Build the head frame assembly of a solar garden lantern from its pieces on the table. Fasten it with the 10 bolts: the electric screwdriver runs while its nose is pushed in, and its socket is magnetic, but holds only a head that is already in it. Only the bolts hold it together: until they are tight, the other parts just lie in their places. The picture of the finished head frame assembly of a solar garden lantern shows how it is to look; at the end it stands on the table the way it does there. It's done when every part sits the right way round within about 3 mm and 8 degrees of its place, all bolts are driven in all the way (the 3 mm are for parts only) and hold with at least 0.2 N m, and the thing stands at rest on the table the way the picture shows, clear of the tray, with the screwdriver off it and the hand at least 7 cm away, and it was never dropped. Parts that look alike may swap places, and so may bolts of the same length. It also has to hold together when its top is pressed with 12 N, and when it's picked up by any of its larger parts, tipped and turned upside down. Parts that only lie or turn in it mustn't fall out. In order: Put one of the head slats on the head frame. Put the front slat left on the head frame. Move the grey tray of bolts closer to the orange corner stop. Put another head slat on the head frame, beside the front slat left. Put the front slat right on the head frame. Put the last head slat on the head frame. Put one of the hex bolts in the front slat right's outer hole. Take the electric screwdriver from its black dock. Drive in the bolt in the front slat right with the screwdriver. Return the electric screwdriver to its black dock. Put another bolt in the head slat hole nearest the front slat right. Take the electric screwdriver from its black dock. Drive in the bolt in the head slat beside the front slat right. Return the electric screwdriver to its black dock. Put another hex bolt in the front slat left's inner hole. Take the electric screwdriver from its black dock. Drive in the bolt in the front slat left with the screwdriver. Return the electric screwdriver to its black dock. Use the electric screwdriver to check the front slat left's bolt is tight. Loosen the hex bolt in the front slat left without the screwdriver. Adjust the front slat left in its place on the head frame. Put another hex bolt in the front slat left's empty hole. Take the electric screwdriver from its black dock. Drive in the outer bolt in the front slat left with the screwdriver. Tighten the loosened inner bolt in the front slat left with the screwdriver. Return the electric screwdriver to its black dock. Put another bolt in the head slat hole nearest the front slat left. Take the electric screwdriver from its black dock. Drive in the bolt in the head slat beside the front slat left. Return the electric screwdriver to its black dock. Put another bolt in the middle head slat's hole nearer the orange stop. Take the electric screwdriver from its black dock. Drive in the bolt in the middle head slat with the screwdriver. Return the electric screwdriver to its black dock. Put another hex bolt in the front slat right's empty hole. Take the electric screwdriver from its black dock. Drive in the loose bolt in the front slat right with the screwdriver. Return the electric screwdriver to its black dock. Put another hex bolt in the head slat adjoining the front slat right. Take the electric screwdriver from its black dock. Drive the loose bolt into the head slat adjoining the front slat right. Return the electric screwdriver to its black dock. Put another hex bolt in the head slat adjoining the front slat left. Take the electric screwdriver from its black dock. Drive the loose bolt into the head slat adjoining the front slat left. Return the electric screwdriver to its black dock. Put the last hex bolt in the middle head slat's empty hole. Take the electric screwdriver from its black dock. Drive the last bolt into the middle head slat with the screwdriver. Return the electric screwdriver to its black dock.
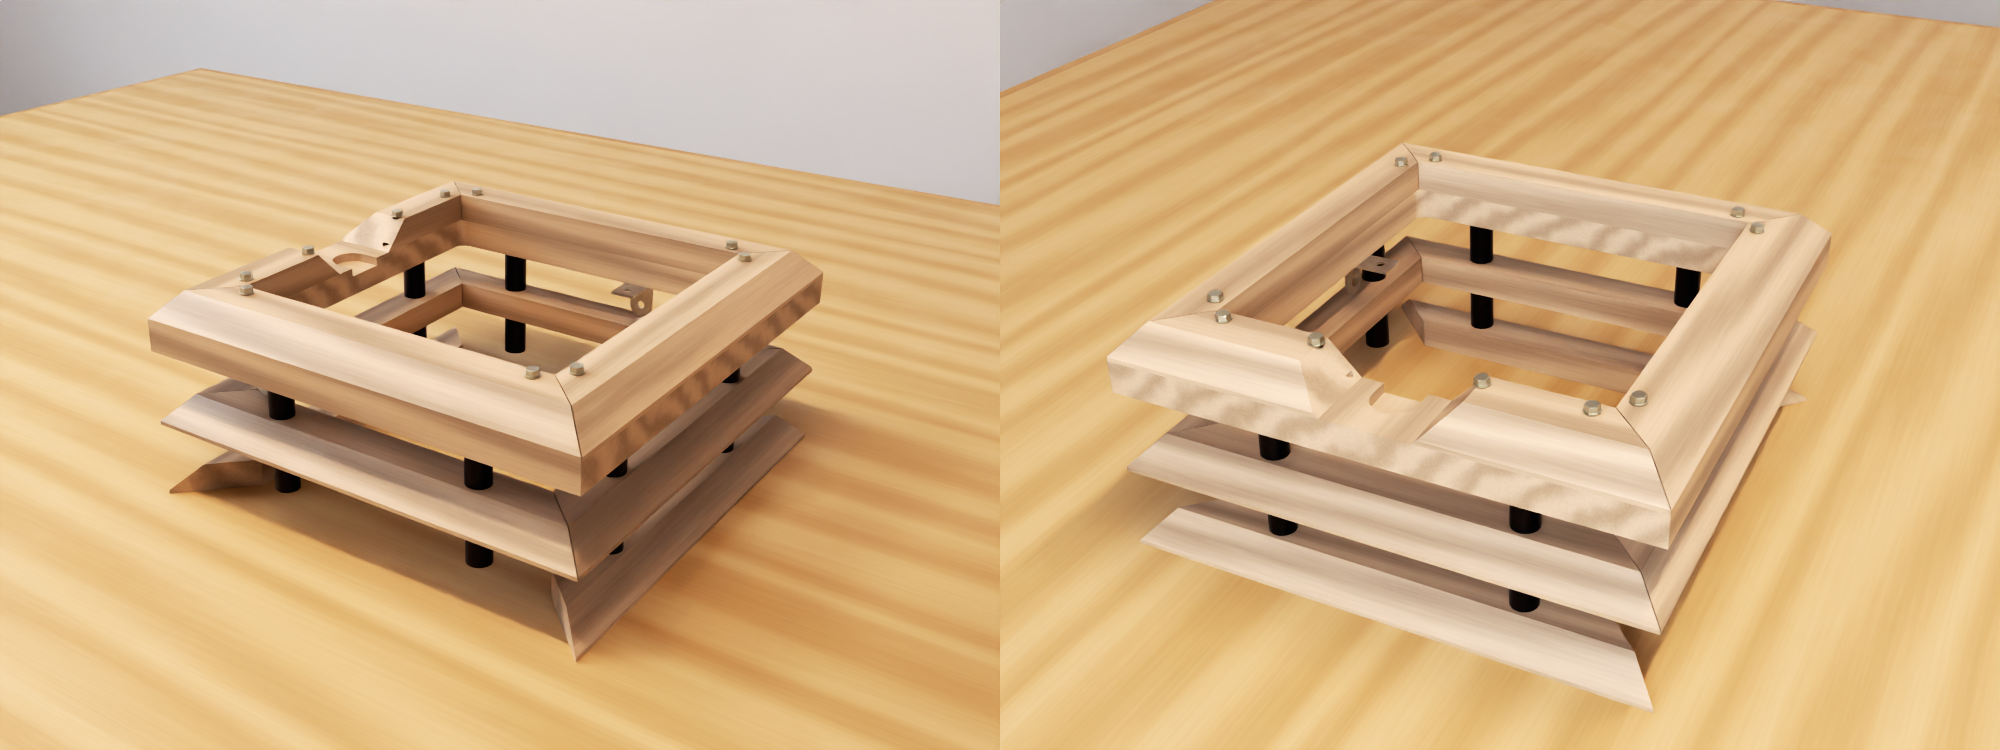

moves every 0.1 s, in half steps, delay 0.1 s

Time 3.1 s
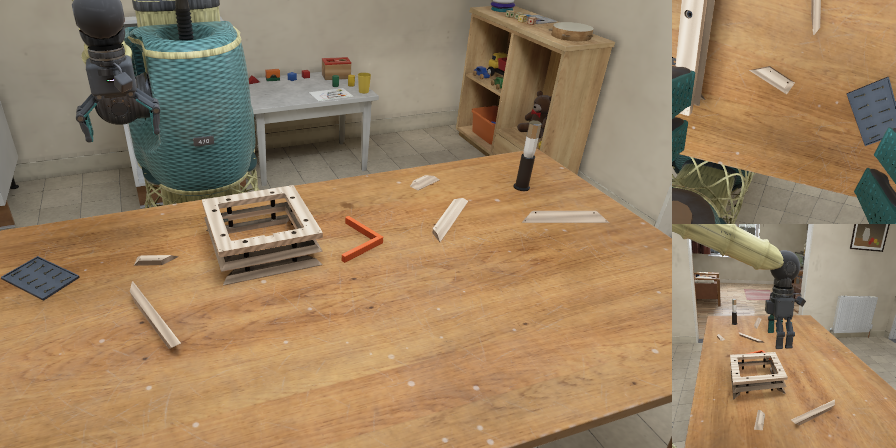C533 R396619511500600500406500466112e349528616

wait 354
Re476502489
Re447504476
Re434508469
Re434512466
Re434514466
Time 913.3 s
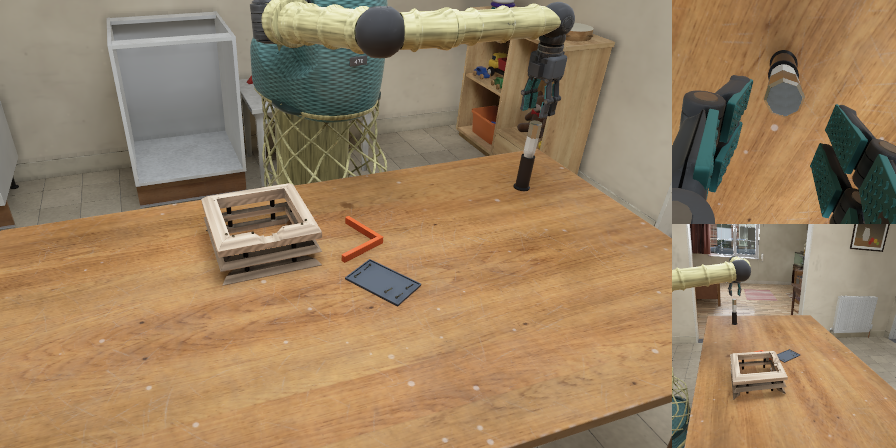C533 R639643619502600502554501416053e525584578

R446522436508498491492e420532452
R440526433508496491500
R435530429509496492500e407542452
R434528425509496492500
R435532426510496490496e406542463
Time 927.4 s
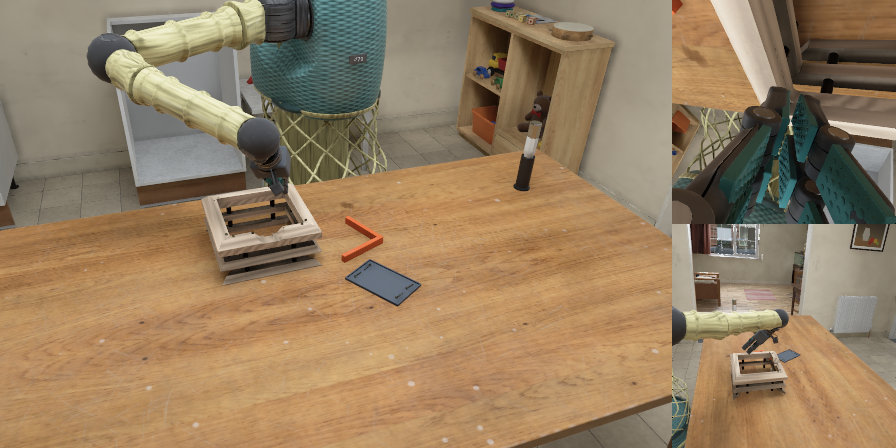C533 R468669554510577563401505510006e367605589

R489526509502508509500
R497524503
R501514502
R501508502
R501502502
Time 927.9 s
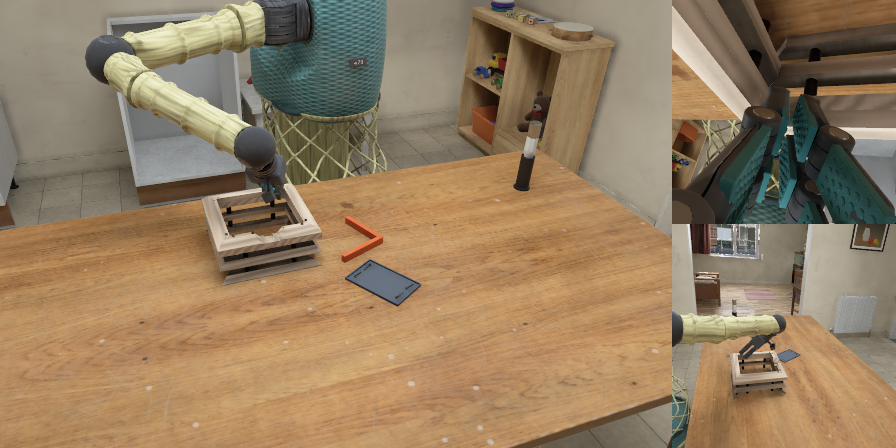C533 R465674556509577564401498517006e365606590

hold
hold
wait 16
R501500502
R501500507
R502498512
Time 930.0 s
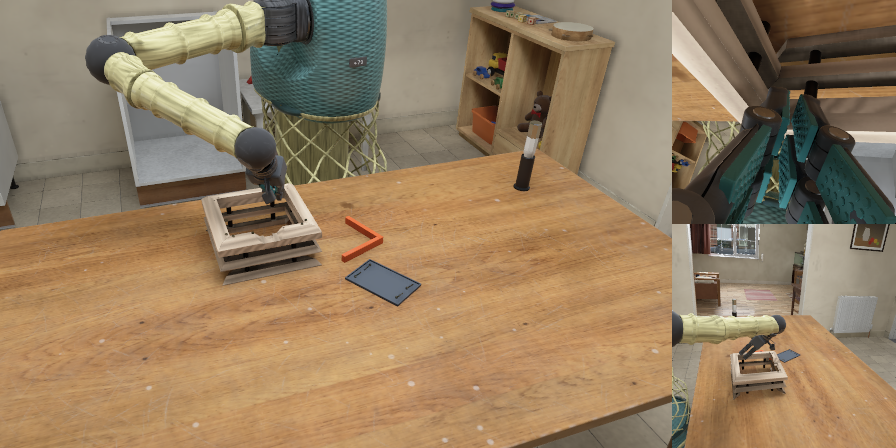C533 R465675556509577563401498517006e365606590

R503496513
R504498512
R502500512
R502500512
R502498512
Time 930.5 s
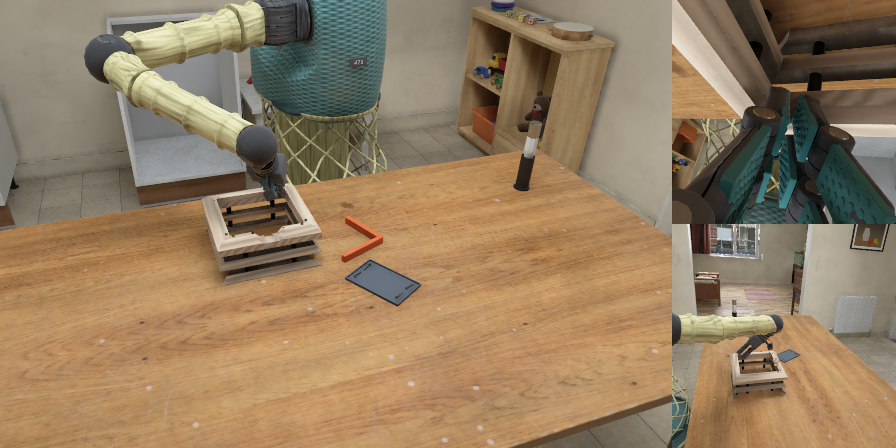C533 R465675559509577563401498517006e364606591

R502498512
R502500509
R502502506
R501504502
R501506502
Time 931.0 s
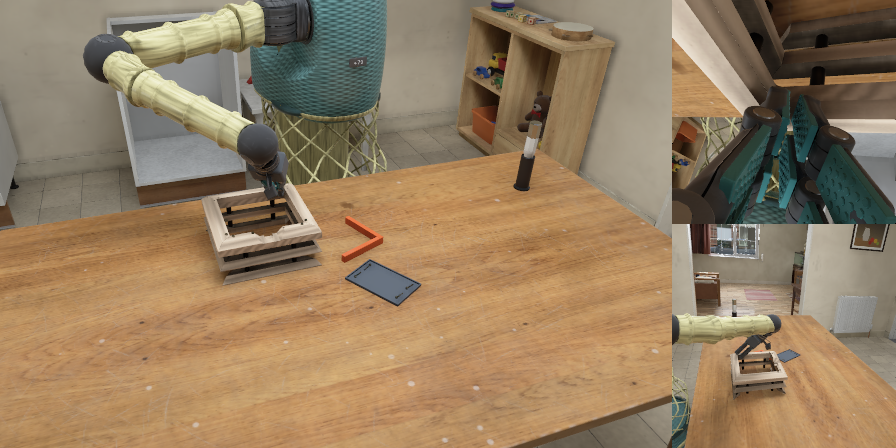C533 R466675561509577563401498517006e364606592

R502506499
R502506499
hold
R501502502
hold
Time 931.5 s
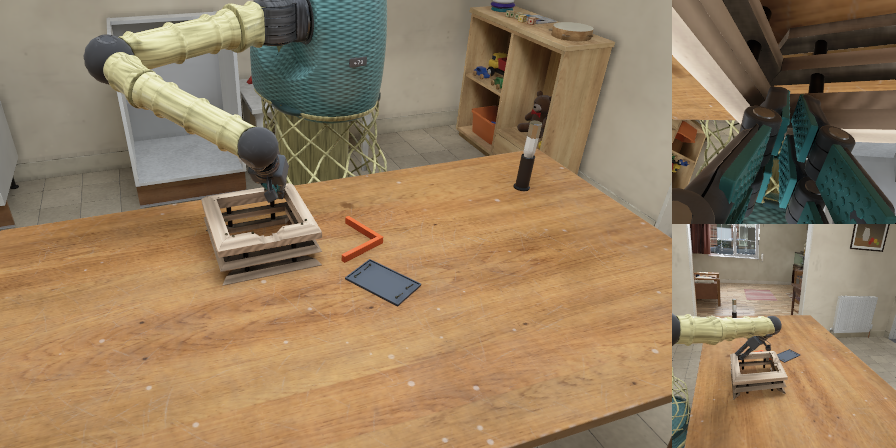C533 R466676561509577564401498517006e364607591

hold
R501502502
hold
R501502502
hold
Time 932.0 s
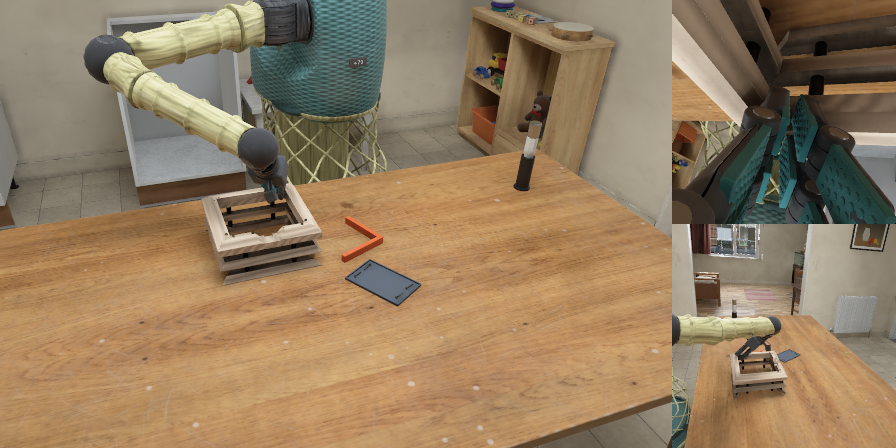C533 R466677561509577563401498517006e364607591

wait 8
R500498500500500500514
R500498500500500500505
hold
R501500502
hold
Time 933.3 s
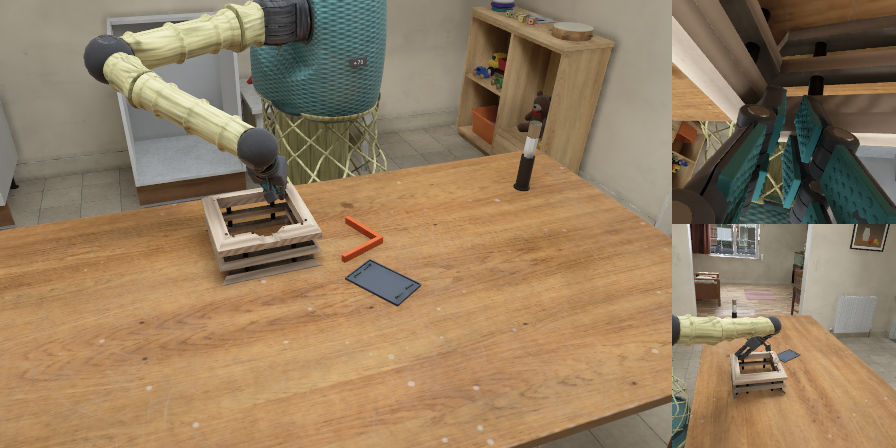C533 R466677561509577564401498517012e364607591

hold
hold
hold
hold
hold
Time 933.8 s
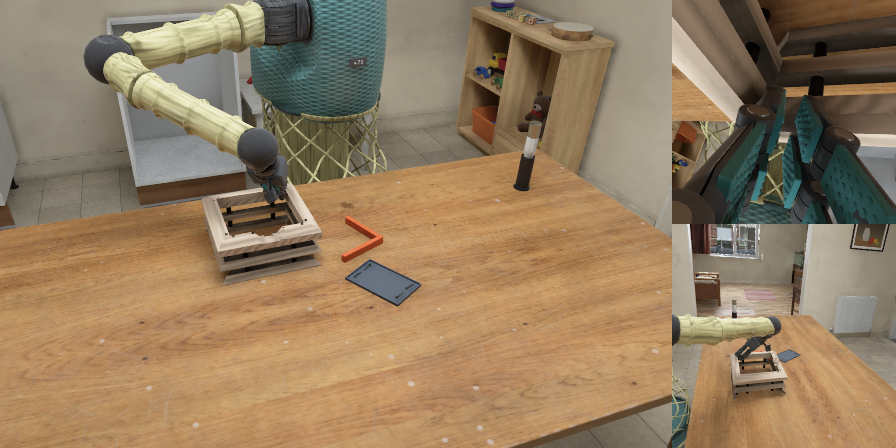C533 R466677561509577564401498517011e364607591

hold
hold
hold
hold
hold
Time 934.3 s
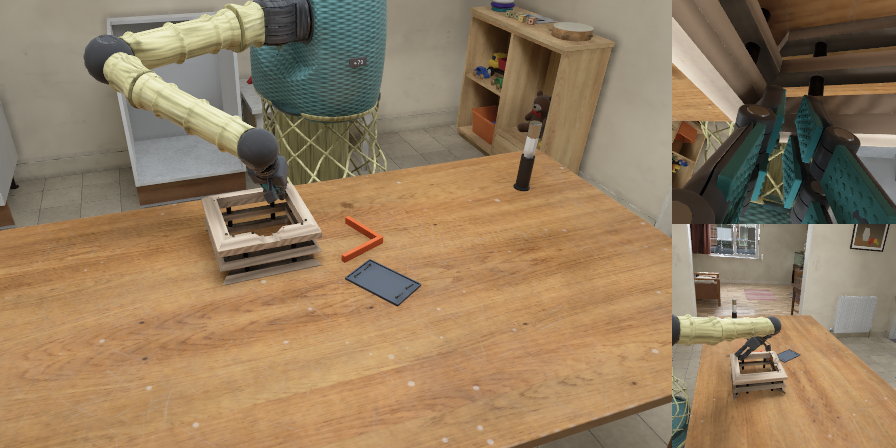C533 R466677561509577564401498517011e364607591

hold
hold
hold
hold
hold
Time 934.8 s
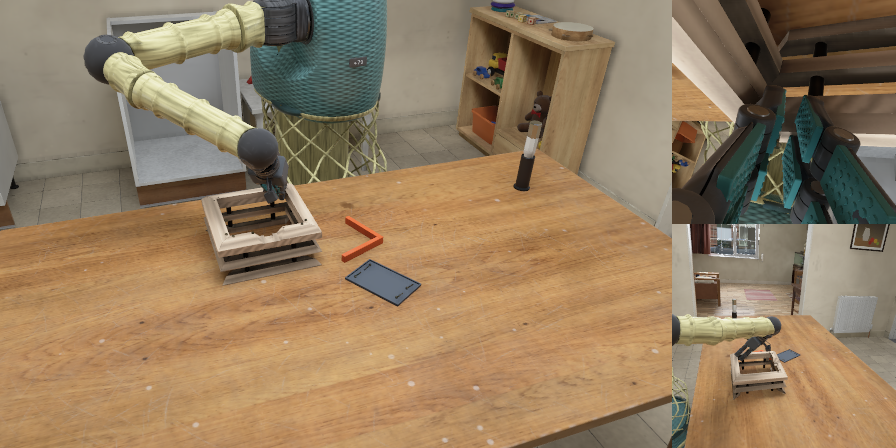C533 R466677561509577564401498517011e364607591

hold
hold
hold
hold
hold
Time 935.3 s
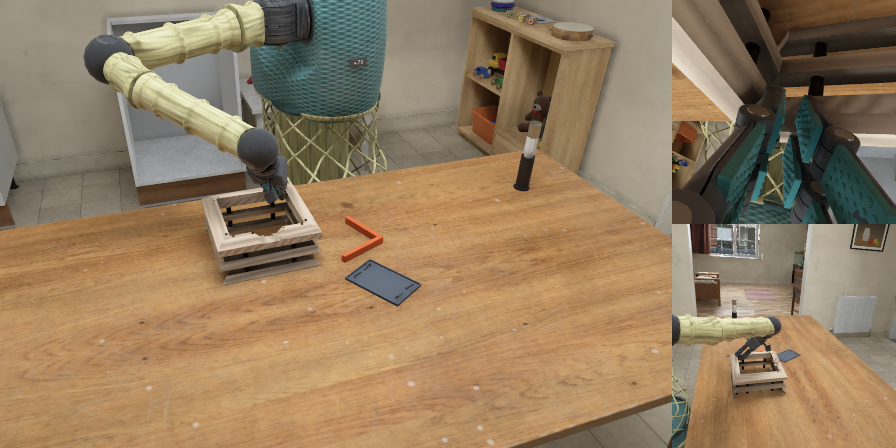C533 R466677561509577564401498517011e364607591

hold
hold
hold
hold
hold
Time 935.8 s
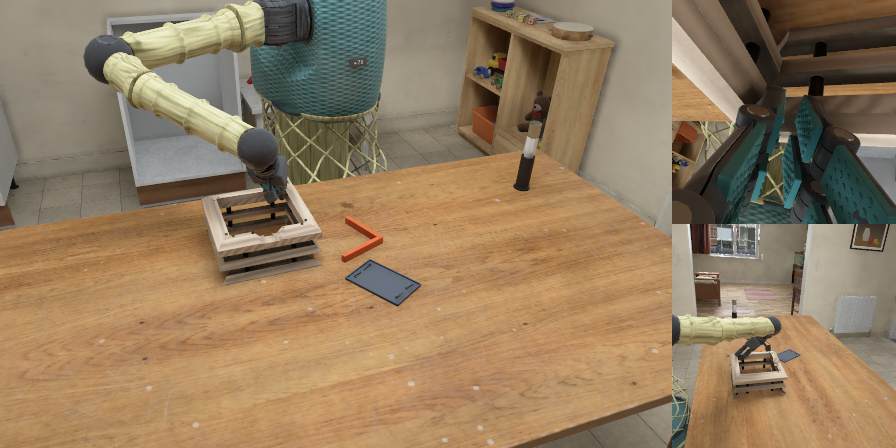C533 R466677561509577564401498517011e364607591

hold
hold
hold
hold
R501496502
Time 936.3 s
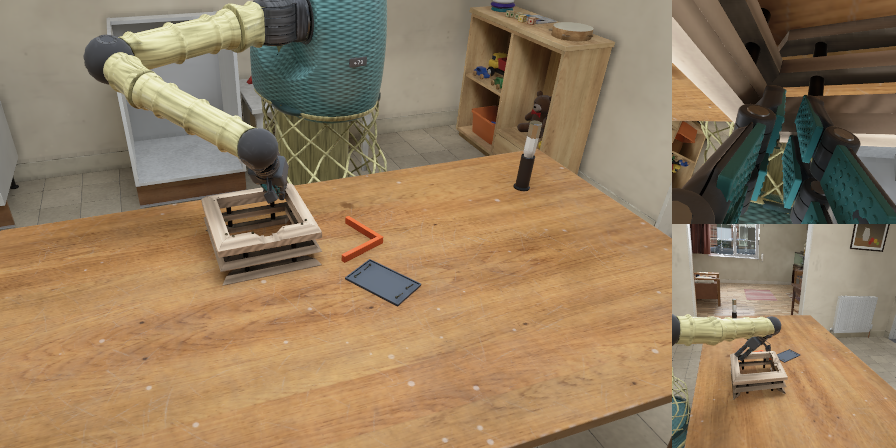C533 R466677561509577564401498517011e364607591

R501488502
R507478502498500501500
R515468506494498499500
R526468510492494496505
R539476517487488493500e508500494
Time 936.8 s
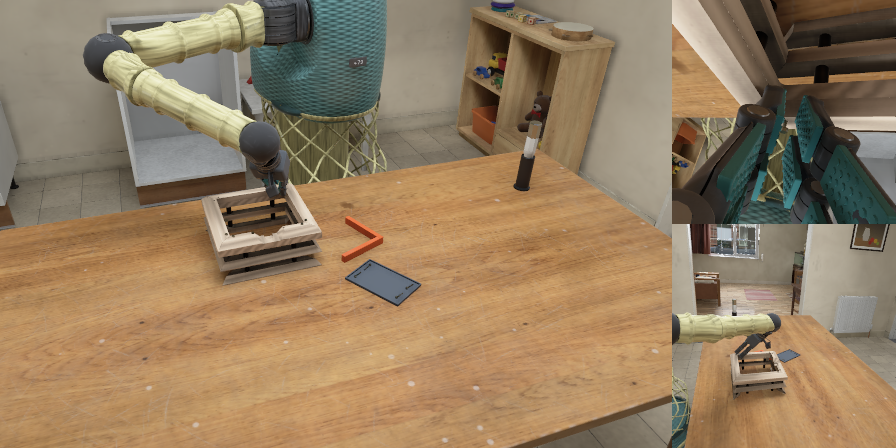C533 R467673562509578562401498516011e364606591

R553484521481484492500
R566488524475482492500
R576486524472478491500
R581486524472476491500e539494466
R583486526472476491504
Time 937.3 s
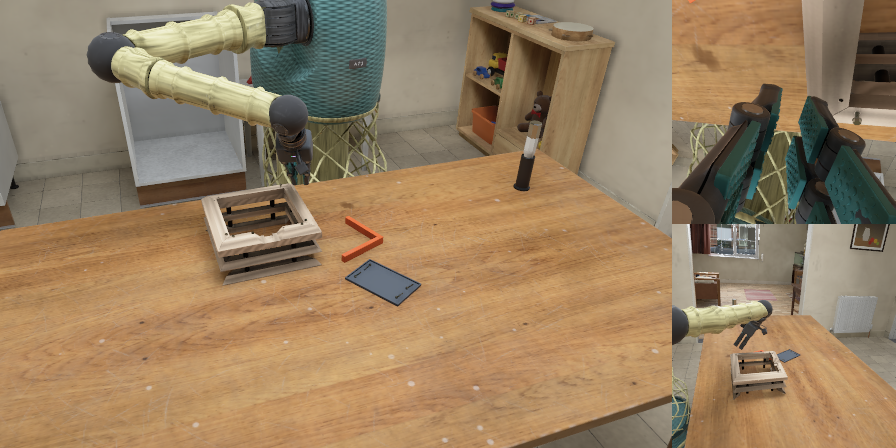C533 R482669567506588548400507500016e369604587

R581488527471476493500
R582484529471474493503e555490460
R584484530471474495500
R584484530472474497503e572488455
R584484530472472497500
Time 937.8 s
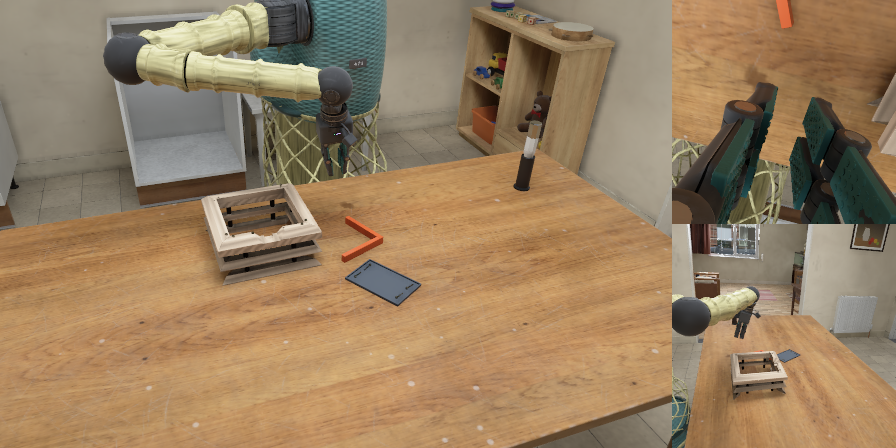C533 R504665574503597524404509475022e384601576

R584484530475470497500
R584484530479470499500e593484456
R585484532484468500504
R585488529490466500500e598488465
R584490527493464501500
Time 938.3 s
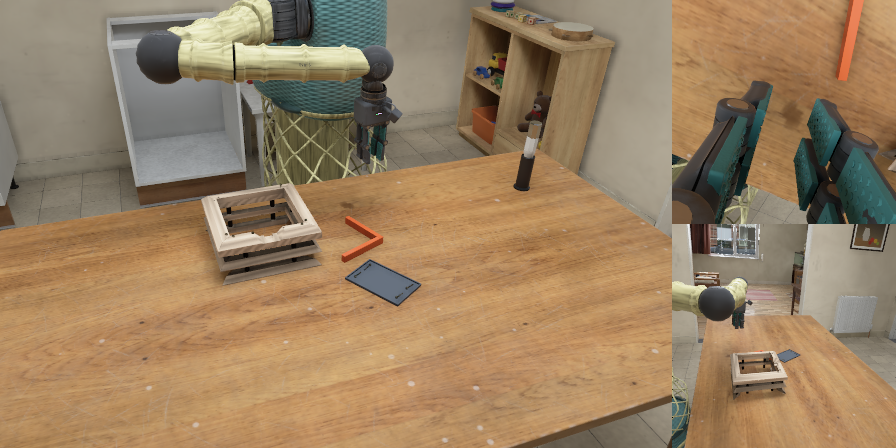C533 R526660582500600503415502448029e408596564

R585484529497464500503e595492474
R585480532499462498505
R580484533500462500500e590494484
R580484533500462500500
R582484531502462499500e591494488
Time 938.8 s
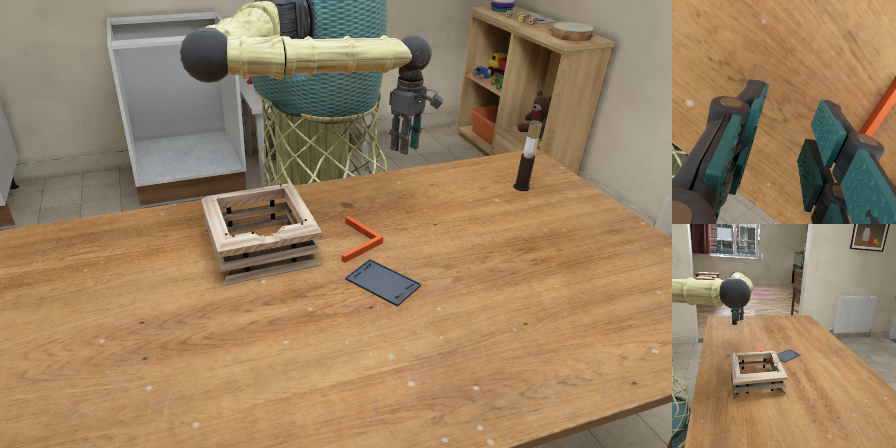C533 R549657590499600500438499422034e434593557

R584482530500462497504
R585486532499464498500e593494497
R585488532500464500500
R585484532500464500503e593496504
R586484533500464497505
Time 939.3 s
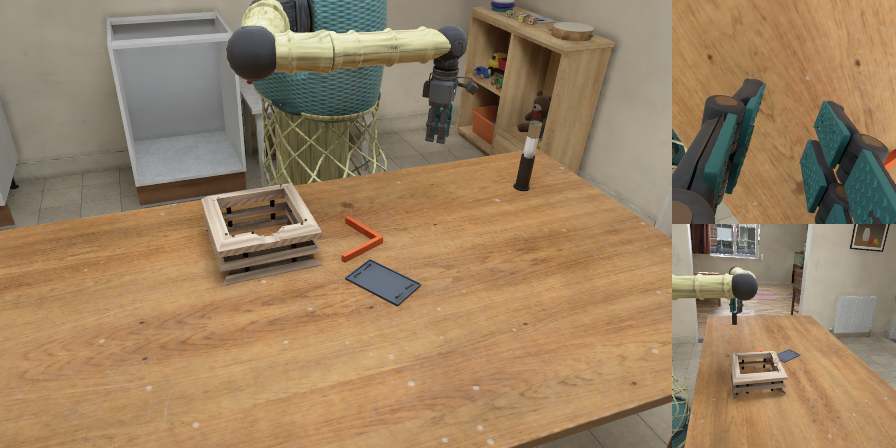C533 R571653598499600500468500405038e459591556

R588486532500466497500e590496512
R588486529499466498500e591498517
R592484531500468500500e593496520
R593480535500470500505e594494524
R590482535499470498500
